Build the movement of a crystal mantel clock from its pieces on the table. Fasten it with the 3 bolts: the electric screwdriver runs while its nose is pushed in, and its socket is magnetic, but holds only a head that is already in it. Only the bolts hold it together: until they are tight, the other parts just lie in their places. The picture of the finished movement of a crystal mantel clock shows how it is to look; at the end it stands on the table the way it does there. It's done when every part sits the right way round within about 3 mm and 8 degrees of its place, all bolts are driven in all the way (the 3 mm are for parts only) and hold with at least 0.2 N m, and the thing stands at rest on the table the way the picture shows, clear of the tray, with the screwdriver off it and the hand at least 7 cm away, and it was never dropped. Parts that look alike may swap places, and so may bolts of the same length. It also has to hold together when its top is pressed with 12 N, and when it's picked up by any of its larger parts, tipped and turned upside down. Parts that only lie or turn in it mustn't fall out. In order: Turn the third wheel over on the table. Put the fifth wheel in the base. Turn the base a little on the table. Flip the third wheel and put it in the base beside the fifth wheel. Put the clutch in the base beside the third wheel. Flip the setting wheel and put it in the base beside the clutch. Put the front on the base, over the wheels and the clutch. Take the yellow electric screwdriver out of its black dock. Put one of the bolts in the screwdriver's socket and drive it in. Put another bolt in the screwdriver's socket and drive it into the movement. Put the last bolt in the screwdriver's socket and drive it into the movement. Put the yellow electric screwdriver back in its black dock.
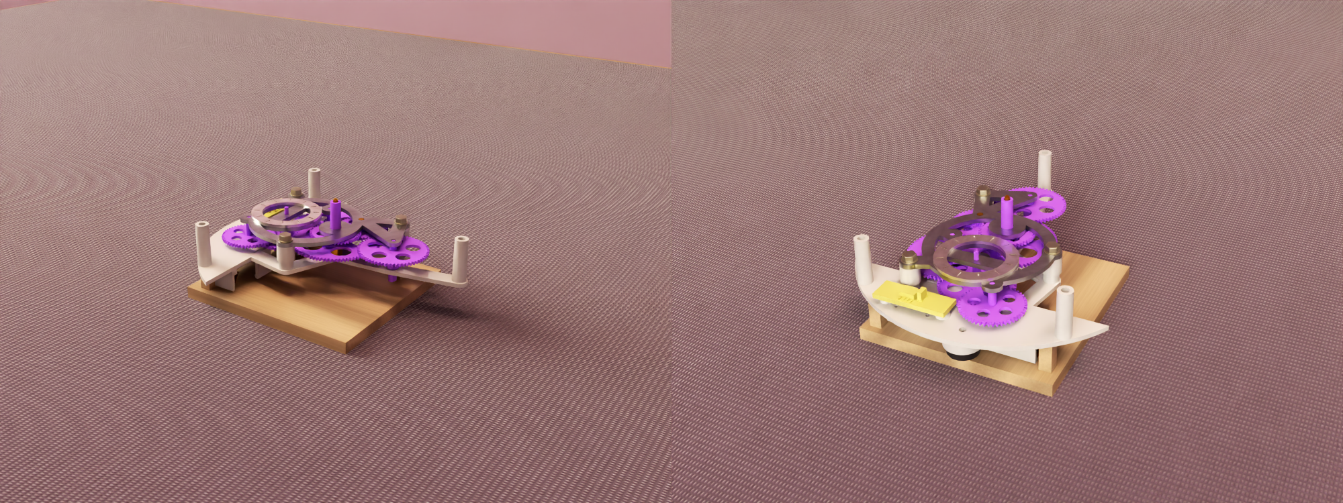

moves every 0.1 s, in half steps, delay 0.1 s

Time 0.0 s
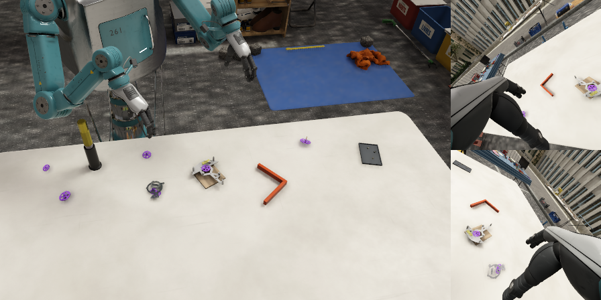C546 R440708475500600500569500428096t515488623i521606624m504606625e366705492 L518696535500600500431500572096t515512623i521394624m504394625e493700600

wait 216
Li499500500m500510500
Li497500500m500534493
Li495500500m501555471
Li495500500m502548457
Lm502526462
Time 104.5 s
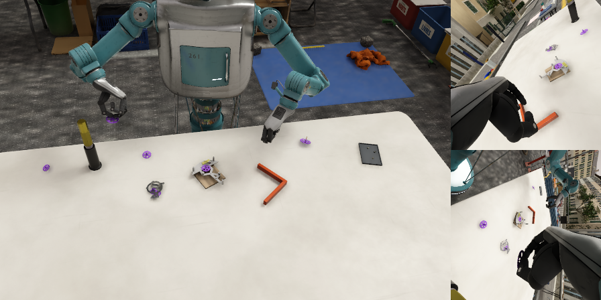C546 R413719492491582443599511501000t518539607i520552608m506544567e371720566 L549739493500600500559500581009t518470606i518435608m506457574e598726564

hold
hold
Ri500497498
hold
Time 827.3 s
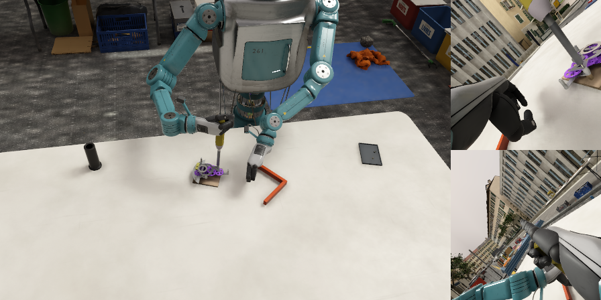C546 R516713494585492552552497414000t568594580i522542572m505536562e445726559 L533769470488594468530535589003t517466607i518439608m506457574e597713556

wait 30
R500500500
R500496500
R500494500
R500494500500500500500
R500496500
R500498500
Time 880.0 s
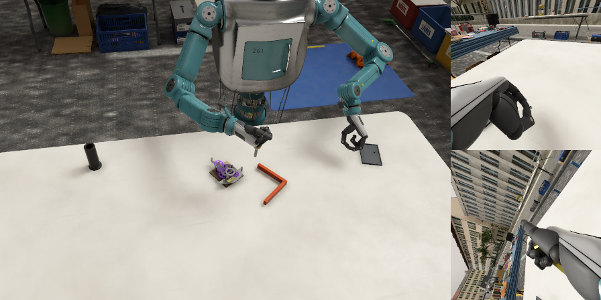C546 R553706469595474516526538411000t568594580i521539570m505534559e466727545 L623762505457579457416482550000t518460606i519448608m506455563e666718597

R572522457528520506500 L407502489488490534500
R569522462525518506500e532468461 L404504489489492535500
R565522466522516506500 L403504488489492535500e451544483
R562526472521516505500 L401508489491492534500
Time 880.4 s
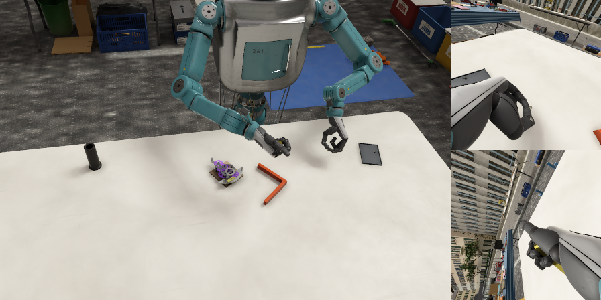C546 R568711461597475500514554417000t568594580i521539570m505534559e474721538 L602762502442562447419465547000t518460606i519448608m506455563e657727594

R560526479521514505500 L398512492492494532500
R550524489515510505500 L403514493492494530500e439544491
R535518497511508503500 L412514495494496525500
R521516505 L431516497495498518500
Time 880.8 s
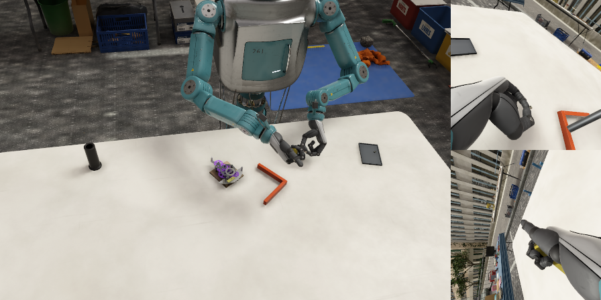C546 R578715458597477490507563423000t568594580i521539570m505534559e483721536 L581764499433546442426450546000t518460606i519448608m506455563e644736592

R510516510 L449514499497498514500
R503514511 L466512499
R500510508503500503500i501502493 L473508498498500504500
L482508498498500504500
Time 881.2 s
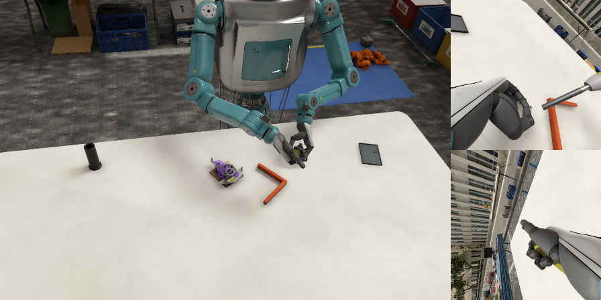C546 R580718460597478489506564424000t568594580i522539570m505534559e483723537 L572766499430540440430446546000t518460606i519448608m506455563e637740592

L489506500
L494504500e499498496
hold
hold
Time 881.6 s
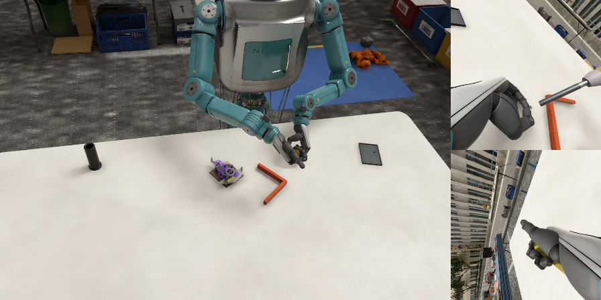C546 R580719460597479489506565424000t568594580i522539570m505534559e483723537 L571767499430539440430446546000t518460606i519448608m506455563e636740591

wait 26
Lt503480486
hold
hold
hold
hold
hold
hold
hold
hold
hold
hold
hold
hold
hold
hold
hold
hold
hold
hold
hold
hold
hold
hold
hold
hold
hold
L500498500
L501494504503500500500
L501490504504502499500
